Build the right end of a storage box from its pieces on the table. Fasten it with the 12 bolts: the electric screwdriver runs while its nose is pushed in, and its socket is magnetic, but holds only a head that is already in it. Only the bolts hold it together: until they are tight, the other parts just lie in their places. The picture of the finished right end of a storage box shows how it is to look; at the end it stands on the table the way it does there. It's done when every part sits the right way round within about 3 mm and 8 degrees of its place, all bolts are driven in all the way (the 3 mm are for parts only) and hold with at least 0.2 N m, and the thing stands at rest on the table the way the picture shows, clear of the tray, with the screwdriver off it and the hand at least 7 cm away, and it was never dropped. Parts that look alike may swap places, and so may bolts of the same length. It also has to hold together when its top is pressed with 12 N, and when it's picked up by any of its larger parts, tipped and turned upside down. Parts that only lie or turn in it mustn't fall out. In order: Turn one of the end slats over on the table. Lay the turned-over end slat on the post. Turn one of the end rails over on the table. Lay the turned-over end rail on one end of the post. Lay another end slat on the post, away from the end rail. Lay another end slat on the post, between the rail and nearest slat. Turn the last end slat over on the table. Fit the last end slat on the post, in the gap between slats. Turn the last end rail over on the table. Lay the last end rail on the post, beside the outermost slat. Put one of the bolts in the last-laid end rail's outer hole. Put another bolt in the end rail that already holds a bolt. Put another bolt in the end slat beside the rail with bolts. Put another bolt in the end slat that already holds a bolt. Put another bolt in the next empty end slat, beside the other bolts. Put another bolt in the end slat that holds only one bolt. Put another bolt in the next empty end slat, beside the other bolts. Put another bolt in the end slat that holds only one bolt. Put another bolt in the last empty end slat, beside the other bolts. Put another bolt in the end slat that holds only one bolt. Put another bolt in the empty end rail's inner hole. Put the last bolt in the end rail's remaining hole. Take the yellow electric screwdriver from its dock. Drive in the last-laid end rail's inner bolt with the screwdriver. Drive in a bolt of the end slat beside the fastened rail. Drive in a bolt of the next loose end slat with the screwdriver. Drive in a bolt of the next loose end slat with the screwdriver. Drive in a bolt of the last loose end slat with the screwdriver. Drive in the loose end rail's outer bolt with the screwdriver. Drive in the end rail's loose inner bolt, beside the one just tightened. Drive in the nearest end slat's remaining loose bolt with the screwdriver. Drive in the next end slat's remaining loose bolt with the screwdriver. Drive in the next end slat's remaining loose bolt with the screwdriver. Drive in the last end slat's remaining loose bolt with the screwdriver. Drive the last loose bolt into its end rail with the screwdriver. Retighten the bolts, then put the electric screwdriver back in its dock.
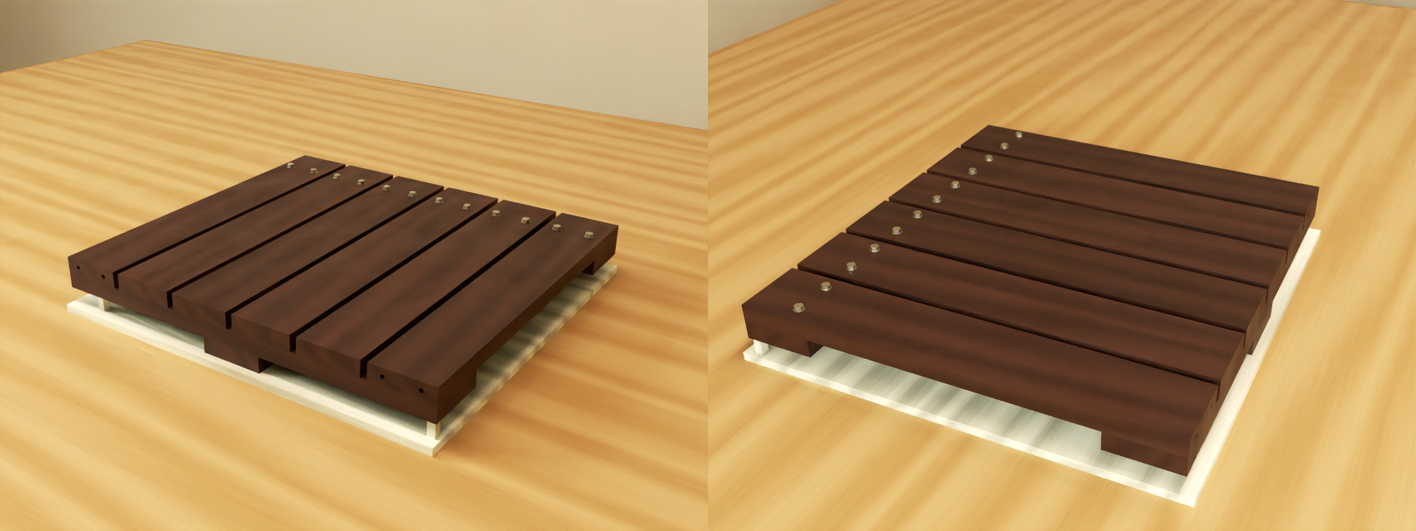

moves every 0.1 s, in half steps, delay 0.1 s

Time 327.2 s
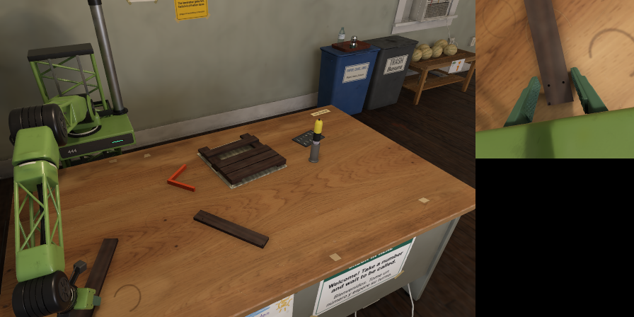C534 R393722387496587550600501505054e360616453

R500506500500500500460
R500502500499500498460
R500502500499500498490
R500502500500500500490
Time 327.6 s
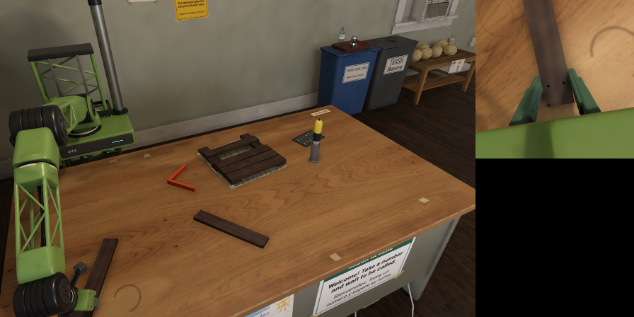C534 R393723387497587550600501505047e360617452

R500494500498502501490
R496474501494504499500
R491448501487508499500
R484430502478518501500
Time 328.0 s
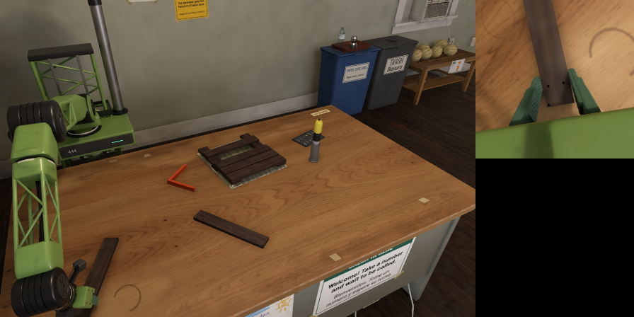C534 R392719387498588547600501503047e359614454

R480424502472526502500
R475420506469532505500
R474424511466536507500
R474428516467538509500
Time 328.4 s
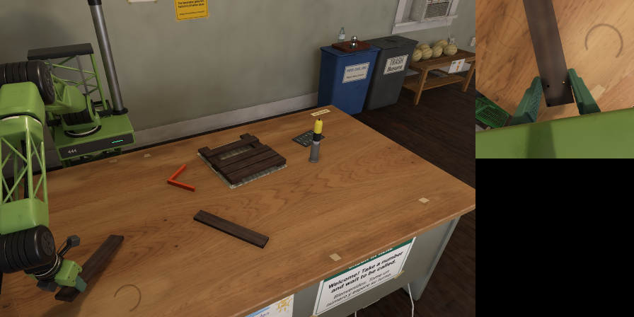C534 R387703388503596526598502481047e353589464

R476434517469540512500
R478438518470540514500
R481436521469538515500
R483436524469536519500
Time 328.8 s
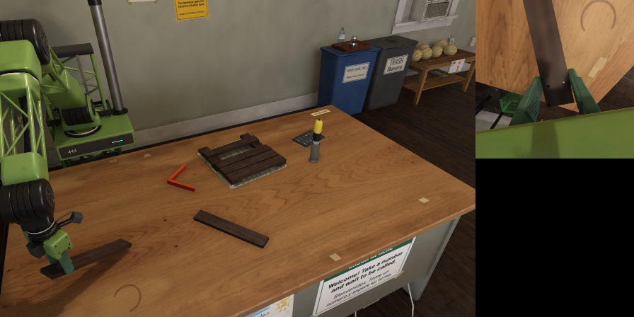C534 R382689391499600501588502452047e350565480

R487440526472534522500
R497440527470530526500
R504438527468524530500
R513440525467518533500
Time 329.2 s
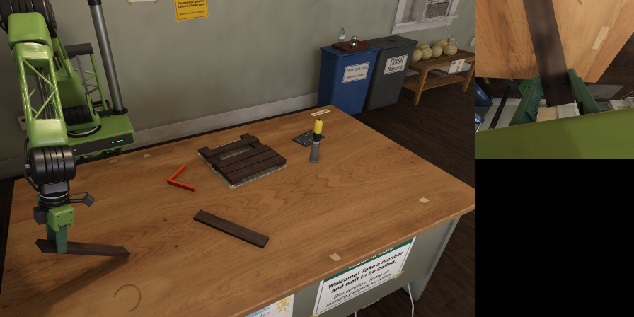C534 R380676397480596480573501432047e353551496

R517446524467512536500
R520452525466506539500
R525456524464502540500
R528468522464502540500
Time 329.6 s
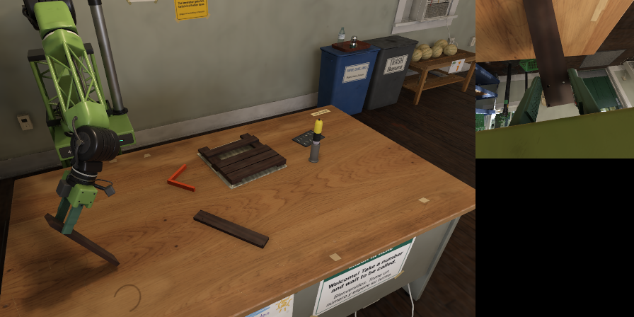C534 R384664403454579459568501426047e363546507

R529484521466502539500
R525498519473500531500
R518508514482500523500
R509512509489500513500
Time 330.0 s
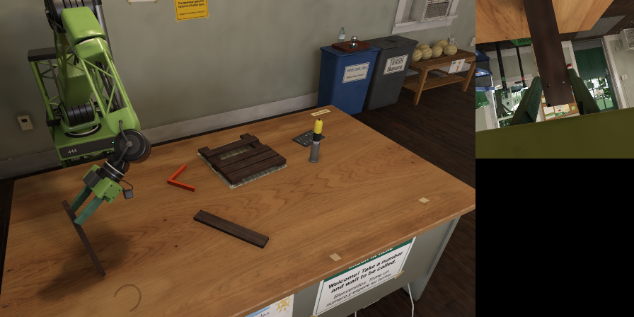C534 R389661407438555444567501426047e376549511

hold
hold
hold
hold
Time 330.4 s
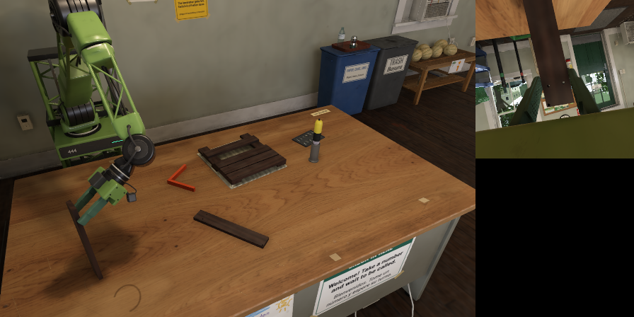C534 R390663408436551442567501426047e379551511

hold
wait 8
R500502500498500501500
R500506500500502503500
R503508500
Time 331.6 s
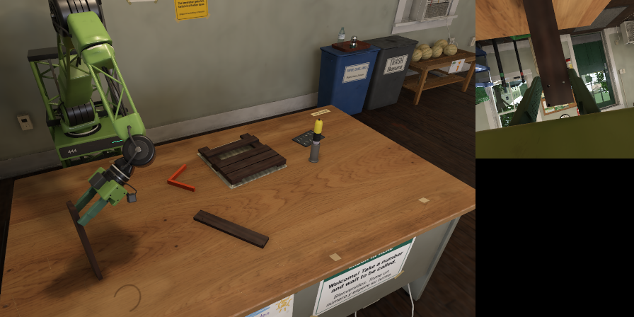C534 R390663408435550442567501426047e379551511

R503508500500502500500
R500504500
R499504498
R500504500
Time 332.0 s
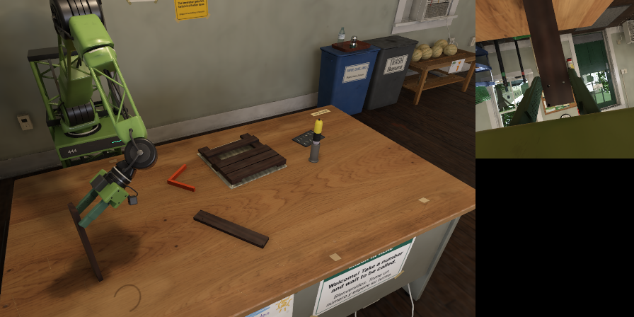C534 R390664408435550443566501425047e381553510

R500506500
R500500500
hold
hold
hold
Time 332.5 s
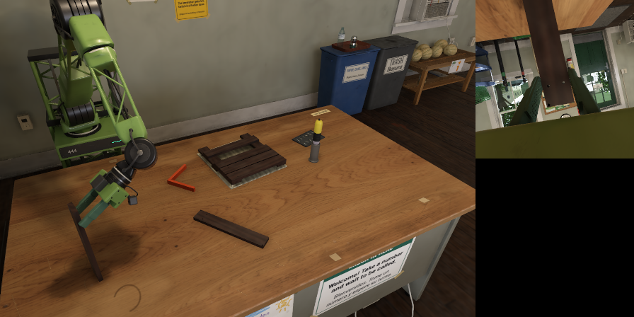C534 R390665408435550443566501425047e381553510

hold
hold
R500500500500500500523
hold
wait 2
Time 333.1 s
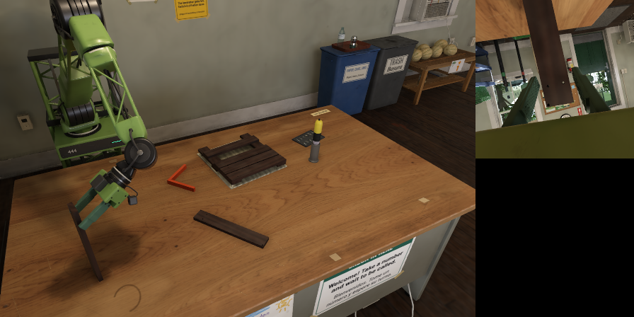C534 R390665408435550443566501425068e381553510

hold
R500502500505500494500
R500506500514500485503
R497508500522500475500
